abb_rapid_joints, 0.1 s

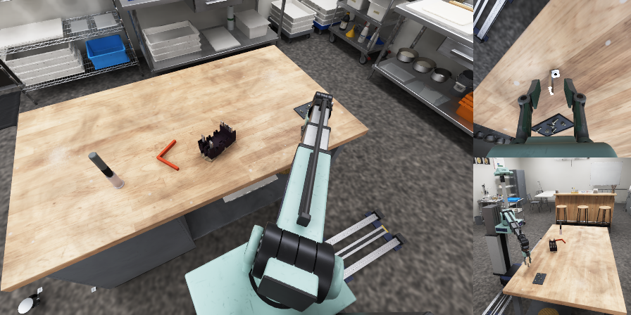R joints 47 79 116 118 1 -73 -9, 529 -514 52, 7 -6 -100, 62 78 -1, 42. Torso joints 680. Base. Camera 20 138 899, 52 -25 -82, -44 -90 0
MoveAbsJ [47.3,79.0,115.8,117.8,0.8,-73.4,-8.9], vmax, fine, tool0;
g_MoveTo 41.9;
Set_torso [680.0];
Set_base [0.0,0.0,0.0];

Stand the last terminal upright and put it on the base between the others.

MoveAbsJ [47.2,79.3,125.5,127.4,0.5,-78.3,-16.3], vmax, fine, tool0;
